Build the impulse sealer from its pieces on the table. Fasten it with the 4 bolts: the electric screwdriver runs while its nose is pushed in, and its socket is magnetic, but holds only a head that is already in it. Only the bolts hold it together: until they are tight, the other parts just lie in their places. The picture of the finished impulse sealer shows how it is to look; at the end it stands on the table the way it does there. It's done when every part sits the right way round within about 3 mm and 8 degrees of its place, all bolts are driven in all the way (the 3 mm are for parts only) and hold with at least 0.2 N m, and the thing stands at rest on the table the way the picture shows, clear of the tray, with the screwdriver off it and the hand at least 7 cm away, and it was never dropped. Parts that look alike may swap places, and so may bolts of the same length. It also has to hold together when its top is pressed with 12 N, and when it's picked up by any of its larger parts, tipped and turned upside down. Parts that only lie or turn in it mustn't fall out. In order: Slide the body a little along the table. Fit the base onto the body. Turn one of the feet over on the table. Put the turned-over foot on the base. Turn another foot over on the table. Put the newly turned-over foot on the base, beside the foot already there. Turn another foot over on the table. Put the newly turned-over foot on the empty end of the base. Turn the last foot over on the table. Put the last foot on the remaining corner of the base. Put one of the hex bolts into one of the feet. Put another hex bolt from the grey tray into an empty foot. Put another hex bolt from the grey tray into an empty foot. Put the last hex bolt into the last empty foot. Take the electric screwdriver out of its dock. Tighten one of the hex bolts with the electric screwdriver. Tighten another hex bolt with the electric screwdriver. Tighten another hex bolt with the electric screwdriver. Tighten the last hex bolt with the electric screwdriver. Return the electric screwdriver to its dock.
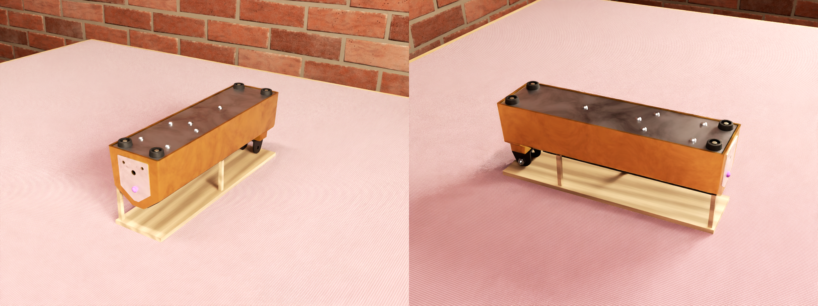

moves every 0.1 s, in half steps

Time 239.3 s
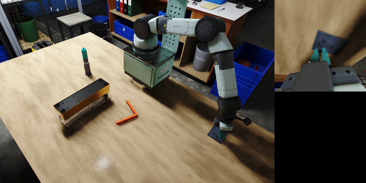C544 R619694372522597495522500597014e583579428

R500500500500500500497
hold
R500504500500502500500
R500510500500506500500
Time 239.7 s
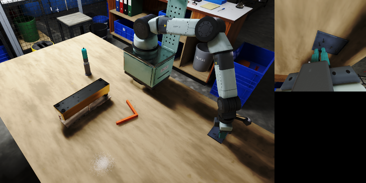C544 R619694372522597494523500597011e583579428

R500516500
R500516500500504500500
R500514500
R500512500
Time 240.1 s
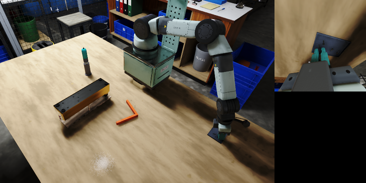C544 R620697372521597494526500597011e583581428

R500510500
R499508499
hold
hold
R500504500500500500497
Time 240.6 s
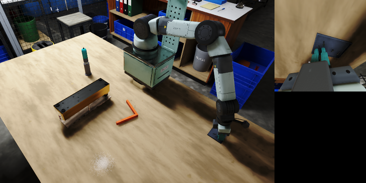C544 R619698372522597494526500597011e583582427

R500504500500500500509
hold
R500504500500500500497
R499504501500500500497
